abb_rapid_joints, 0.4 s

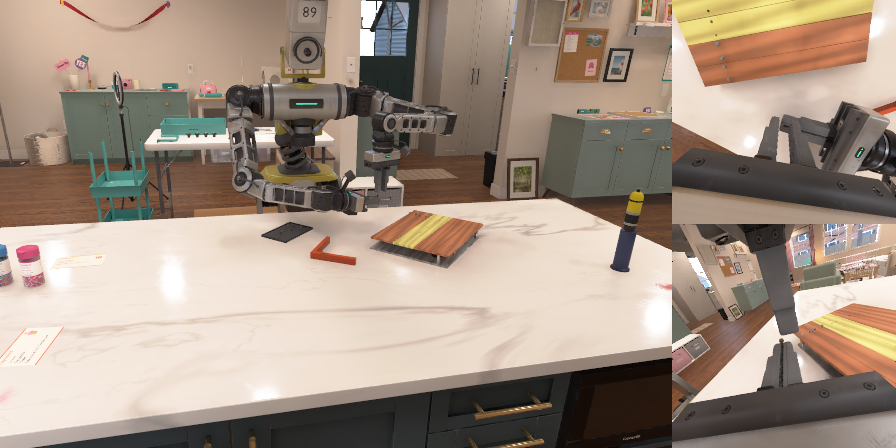R joints 35 1 -52 69 -73 66 -84, 358 181 100, -37 92 -15, 93 37 0, 2. L joints 73 54 -77 122 -98 95 -91, 366 195 142, 0 0 -100, 37 -93 0, 15. Torso joints 386. Base. Camera 1789 -300 559, -91 22 -34, 23 97 2
T_ROB_R: MoveAbsJ [34.8,1.5,-52.0,69.5,-72.8,65.7,-84.4], vmax, fine, tool0;
T_ROB_R: g_MoveTo 1.7;
T_ROB_L: MoveAbsJ [73.4,53.7,-76.7,121.9,-98.3,95.1,-91.3], vmax, fine, tool0;
T_ROB_L: g_MoveTo 15.0;
Set_torso [385.6];
Set_base [0.0,0.0,0.0];

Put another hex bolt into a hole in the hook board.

T_ROB_R: g_MoveTo 0.1;
T_ROB_L: MoveAbsJ [72.6,53.9,-77.2,122.4,-99.2,94.4,-90.9], vmax, fine, tool0;
